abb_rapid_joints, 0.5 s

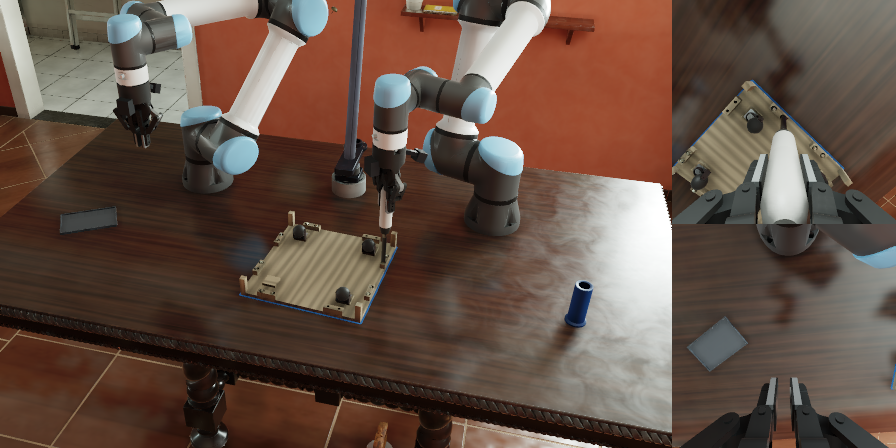R joints -36 -37 125 88 90 -31, 330 -454 275, 0 0 -100, 9 100 0, 11. L joints 19 -15 124 109 90 -31, 355 173 207, 0 0 -100, 77 64 0, 30. Camera 1724 401 1075, -80 -20 -56, -25 97 1
T_ROB_R: MoveAbsJ [-36.4,-36.9,125.1,88.3,90.1,-31.2], vmax, fine, tool0;
T_ROB_R: g_MoveTo 11.2;
T_ROB_L: MoveAbsJ [19.4,-15.2,123.9,108.9,89.9,-30.8], vmax, fine, tool0;
T_ROB_L: g_MoveTo 29.9;

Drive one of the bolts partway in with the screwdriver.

T_ROB_L: MoveAbsJ [19.2,-15.3,124.3,109.2,89.5,-31.1], vmax, fine, tool0;
T_ROB_L: g_MoveTo 0.0;
